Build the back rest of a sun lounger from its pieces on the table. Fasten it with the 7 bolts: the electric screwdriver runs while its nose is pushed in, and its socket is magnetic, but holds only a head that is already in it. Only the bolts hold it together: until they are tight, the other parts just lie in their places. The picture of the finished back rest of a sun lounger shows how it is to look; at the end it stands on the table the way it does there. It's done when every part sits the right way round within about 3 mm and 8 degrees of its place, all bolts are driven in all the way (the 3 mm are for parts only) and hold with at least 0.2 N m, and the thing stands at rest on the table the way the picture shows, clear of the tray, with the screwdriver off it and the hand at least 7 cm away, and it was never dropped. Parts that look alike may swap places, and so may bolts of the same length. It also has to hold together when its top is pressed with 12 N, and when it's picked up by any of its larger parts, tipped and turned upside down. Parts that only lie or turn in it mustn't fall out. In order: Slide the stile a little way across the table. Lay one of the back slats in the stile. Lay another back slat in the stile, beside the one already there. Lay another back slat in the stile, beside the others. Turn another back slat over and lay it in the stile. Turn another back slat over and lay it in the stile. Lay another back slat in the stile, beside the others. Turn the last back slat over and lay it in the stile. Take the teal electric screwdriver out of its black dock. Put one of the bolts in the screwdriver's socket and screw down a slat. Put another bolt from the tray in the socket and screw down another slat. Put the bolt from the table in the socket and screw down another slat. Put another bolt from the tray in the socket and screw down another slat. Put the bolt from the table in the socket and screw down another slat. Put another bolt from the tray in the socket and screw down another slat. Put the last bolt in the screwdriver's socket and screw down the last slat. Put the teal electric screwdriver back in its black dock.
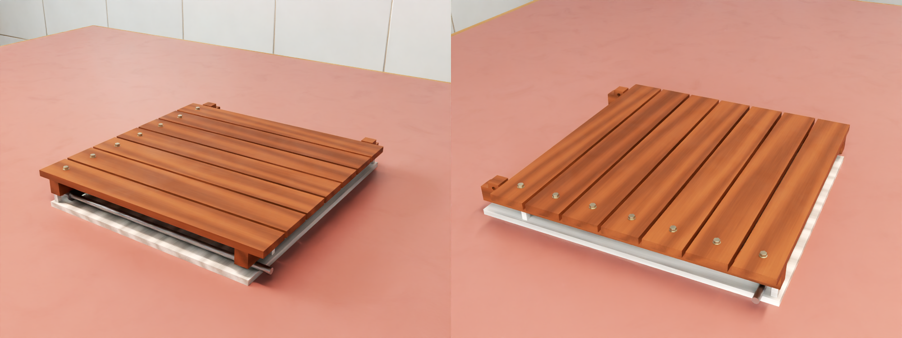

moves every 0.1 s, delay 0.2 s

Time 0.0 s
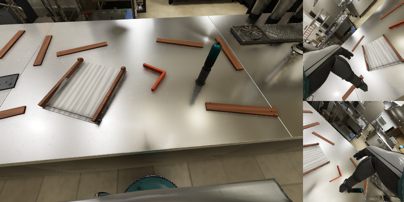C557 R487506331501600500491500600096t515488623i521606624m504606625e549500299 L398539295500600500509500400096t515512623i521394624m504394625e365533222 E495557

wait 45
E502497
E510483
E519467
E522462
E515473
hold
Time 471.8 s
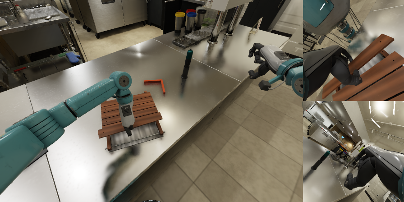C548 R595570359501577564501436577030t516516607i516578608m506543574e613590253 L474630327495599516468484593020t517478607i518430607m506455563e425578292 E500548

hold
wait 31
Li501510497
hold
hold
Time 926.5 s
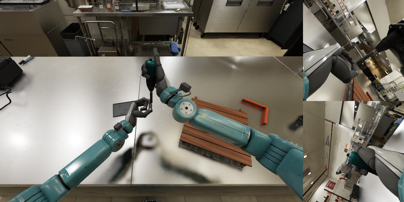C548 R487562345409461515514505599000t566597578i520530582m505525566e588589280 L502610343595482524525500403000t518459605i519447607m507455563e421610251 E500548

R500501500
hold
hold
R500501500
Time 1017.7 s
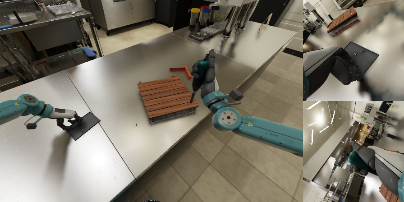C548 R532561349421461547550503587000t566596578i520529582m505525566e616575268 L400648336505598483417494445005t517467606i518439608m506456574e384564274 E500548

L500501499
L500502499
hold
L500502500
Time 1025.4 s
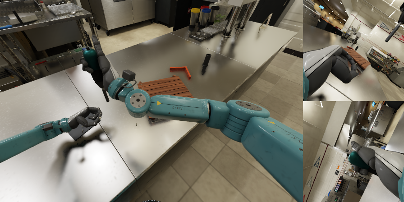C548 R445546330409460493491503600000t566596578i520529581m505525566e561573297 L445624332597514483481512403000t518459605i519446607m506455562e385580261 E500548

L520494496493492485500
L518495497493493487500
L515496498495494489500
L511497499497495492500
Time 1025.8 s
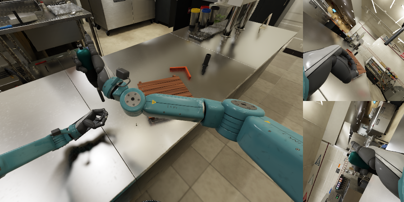C548 R442546330409460491489503599000t566596578i520529581m505525566e557573297 L453621331599492494494505400000t518459605i519446607m506455562e387585256 E500548

L507498499497497495500
L504499499
L501500499500499499500
L500500500
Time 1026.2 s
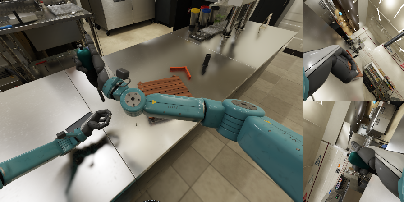C548 R442546330409460492489503599000t566596578i520529581m505525566e557572297 L457619331598482500500500400000t518459605i519446607m506455562e388589253 E500548

L500500500500500500500
hold
hold
hold
hold
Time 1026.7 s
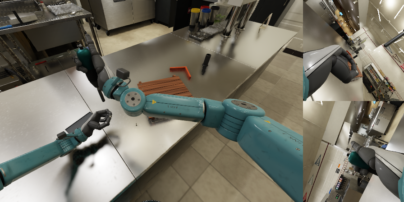C548 R442546330409460492489503599000t566596578i520529581m505525566e557572297 L457619331598481501501500400000t518459605i519446607m506455562e389589253 E500548

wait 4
Re501491504
Re501483508
Re501482508
hold
hold
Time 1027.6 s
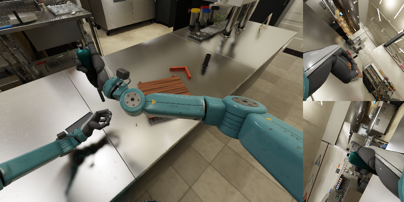C548 R442546330409460492489503599000t566596578i520529581m505525566e558569299 L457619331598482501501500400000t518459605i519446607m506455562e389589253 E500548

hold
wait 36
R500500500
R500503500500499499500 L500500500500502500500
R499508499500497499500 L501500501500504500500
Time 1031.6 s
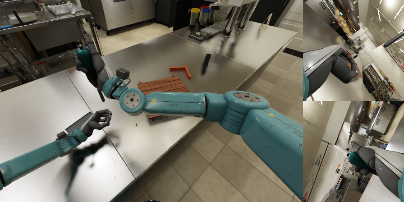C548 R442546330409460492489503599000t566596578i520529581m505525566e558567300 L457619331598482501501500400000t518459605i519446607m506455562e388589253 E500548

R499515499500495500500 L501500501500507500500
R500521498500493500500e501515494 L500500500500509500500
R500526498500492500500 L500500500500510500500
R500529498500491499500e501515493 L500500501500510500500
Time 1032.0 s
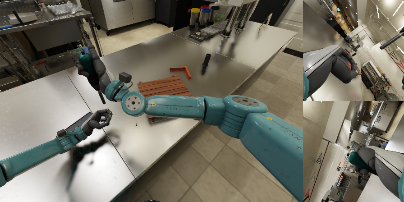C548 R442551329409460487484503599000t566596578i520529581m505525566e558570298 L457619331598482493493500400000t518459605i519446607m506455562e389589256 E500548

R500528497500491499500 L500500501500508500500
R501524498501493499500 L500500500500506500500
R500519498500495499500
R500513498500496499500
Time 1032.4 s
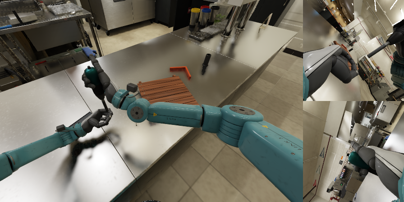C548 R442562327412460476472503596000t566596578i520529581m505525566e558576295 L457619330596481481481500402000t518459605i519446607m506455562e391587261 E500548

R499507499
R499503501
R499501500
R500500500
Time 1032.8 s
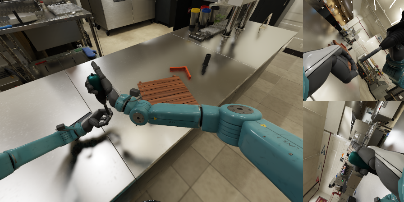C548 R443567327413460472468503595000t566596578i520529581m505525566e558576296 L457619330596481479479500402000t518459605i519446607m506455562e392587262 E500548

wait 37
R500501500
hold
R500501500
hold
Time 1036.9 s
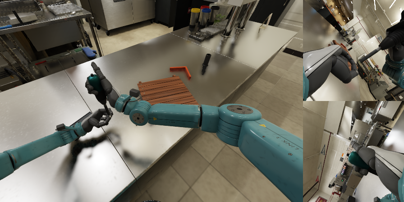C548 R442568327413461472468503595000t566596578i520529581m505525566e558576296 L457619330596481479479500402000t518459605i519446607m506455562e392587262 E500548

R501501500
hold
R500501500
R500500500
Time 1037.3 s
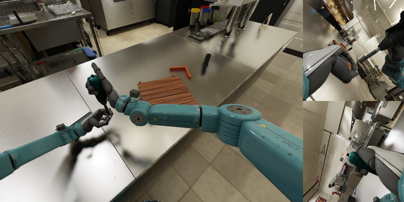C548 R443568327413461472468503595000t566596578i520529581m505525566e558576296 L457619330596481479479500402000t518459605i519446607m506455562e392587262 E500548

R500501500
hold
R500501500
R500501500
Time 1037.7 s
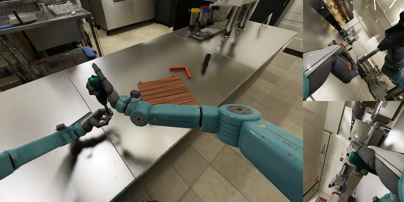C548 R443569327413460472468503595000t566596578i520529581m505525566e558576296 L457619330596481479479500402000t518459605i519446607m506455562e392587262 E500548

hold
R500501500
hold
hold
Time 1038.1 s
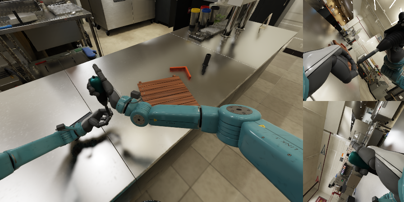C548 R443570327413461472468503595000t566596578i520529581m505525566e558576296 L457619330596481479479500402000t518459605i519446607m506455562e392587262 E500548

R500500500
hold
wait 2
Re500515491
hold
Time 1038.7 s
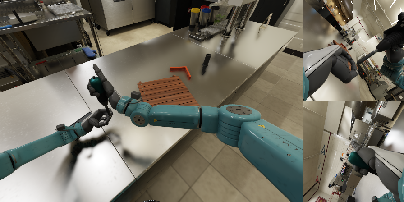C548 R443570327413461472468503595000t566596578i520529581m505525566e558576296 L457619330596481479479500402000t518459605i519446607m506455562e392587262 E500548

hold
hold
hold
hold
hold
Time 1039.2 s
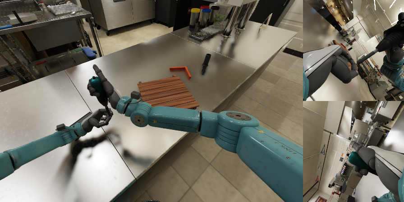C548 R443570327413461472468503595000t566596578i520529581m505525566e558580293 L457619330596481479479500402000t518459605i519446607m506455562e392587262 E500548

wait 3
R500500500
R500501500
hold
hold
R499500499
hold
R500501500
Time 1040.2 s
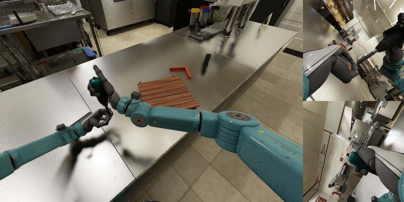C548 R443571327413461472468503595000t566596578i520529581m505525566e558580293 L457619330596481479479500402000t518459605i519446607m506455562e392587262 E500548

hold
hold
R500500500
hold
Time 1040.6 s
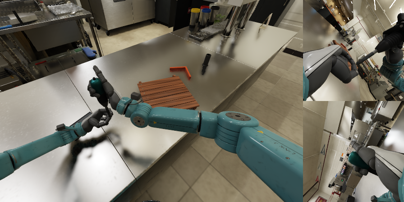C548 R443571327413461472468503595000t566596578i520529581m505525566e558580293 L457619330596481479479500402000t518459605i519446607m506455562e392587262 E500548

R500501500
hold
hold
R499500500
hold
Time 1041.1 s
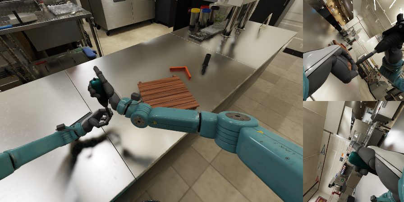C548 R443572327413460472468503595000t566596578i520529581m505525566e557580293 L457619330596481479479500402000t518459605i519446607m506455562e392587262 E500548

hold
R500500500 L501499500
R500501500
hold
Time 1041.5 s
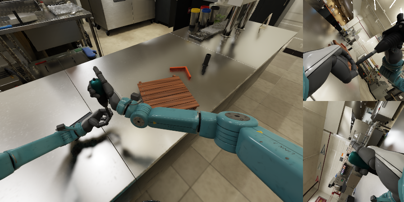C548 R443572327413461472468503595000t566596578i520529581m505525566e557580293 L457619330596481479479500402000t518459605i519446607m506455562e392588262 E500548

hold
R500500499 L500499500t502494497
hold
hold
hold
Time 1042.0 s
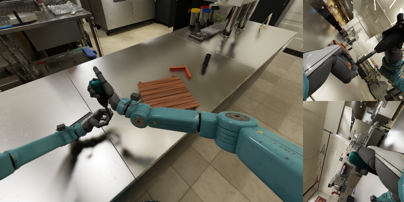C548 R443572327412461472468503595000t566596578i520529581m505525566e557580293 L457619330596481479479500402000t518459605i519446607m506455562e392588262 E500548

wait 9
Re498513491
hold
hold
hold
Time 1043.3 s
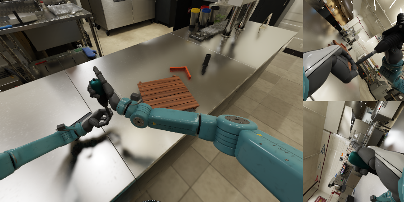C548 R443572327412461471468503595000t566596578i520529581m505525566e557582292 L457619330596481479479500402000t518459605i519446607m506455562e392588262 E500548

hold
hold
hold
R500500500
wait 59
L500500500t501497498i501503498
Lt500499500i500501500
Lt500501500i500499500
Lt500502500i499498500
Lt500503500i499497500
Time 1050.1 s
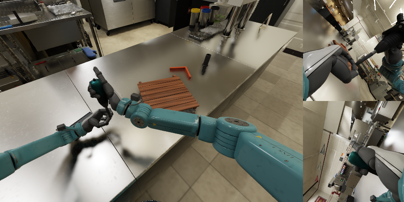C548 R443572327412461472468503595000t566596578i520529581m505525566e557584291 L457619330596481479479500402000t518459605i519446607m506455562e392588263 E500548

Lt501503500i500497500
Lt501509501i499493500m500501504
Lt500510501i499493500m500501506
Lm500500506
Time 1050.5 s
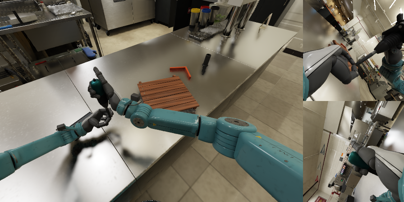C548 R443573327412461472468503595000t566596578i520529581m505525566e557584291 L457619331596481479479500402000t517462605i519443607m506455562e392588263 E500548

Lt500502500m500500506
Lt500499500m500501505
Lm500500502
Lm500500502
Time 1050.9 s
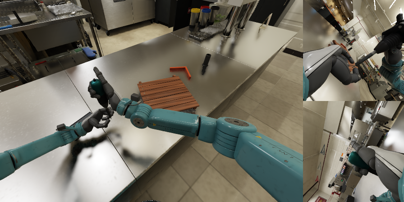C548 R443573327413461472468503595000t566596578i520529581m505525566e557584291 L457619330596481479479500402010t518471606i518436607m506455570e392588263 E500548

R500498500 L499500500m500500502
R500495500 L497500500
R501492500 L493500501
R502490500500501500500 L489500502
R505489501500502500500 L484500504
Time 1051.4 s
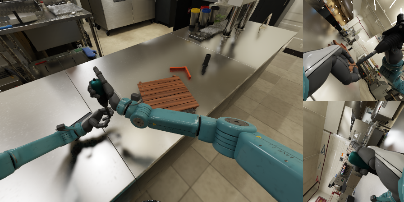C548 R443572327413461472468503595000t566596578i520529581m505525566e557584291 L457619331596481479479500402008t518470606i518436607m506456574e392588262 E500548

R511489502501503499500 L483498504
R520491504501505499500 L485495503
R529492505500508500500 L490494502
R537492506500510500500 L494493501
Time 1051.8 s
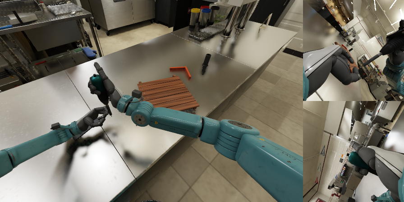C548 R445567328412461474470503595000t566596578i520529581m505525566e560586289 L451619332596481479479500402008t518470606i518436607m506456574e392587263 E500548

R543492508501511500500 L497493500
R548493509501513500500
R551494511501514500500
R552497512500514500500
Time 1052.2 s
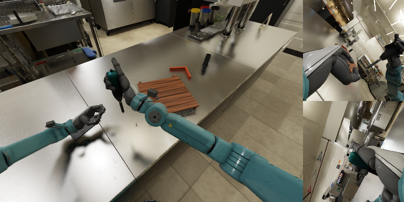C548 R460564331409461486483503599000t566596578i520529581m505525566e565600275 L448616332596481479479500402008t518470606i518436607m506456574e390585263 E500548

R549495511500514500500
R546494510500513500500
R544492509501513501500
R546492510501513501500
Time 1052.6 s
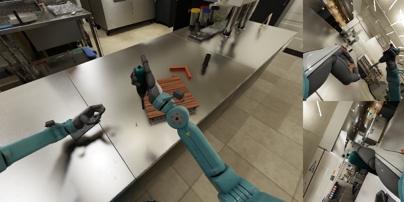C548 R481563336408461504504503600000t566596578i520529581m505525566e561611255 L448616332596481479479500402008t518470606i518436607m506456574e390585263 E500548

R548492511500513500500
R548492510500513500500
R547493510500514500500
R547493510500514500500
